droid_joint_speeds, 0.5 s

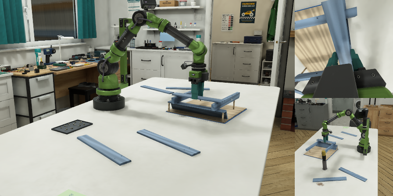R joints 0 34 6 88 -22 68 0, 471 38 100, 0 0 -100, -20 -98 0, 43. Camera 847 -1303 430, -42 88 -24, 90 43 0

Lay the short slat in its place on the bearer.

[0.00, 0.01, 0.00, 0.00, 0.00, -0.02, 0.00, 0.78]
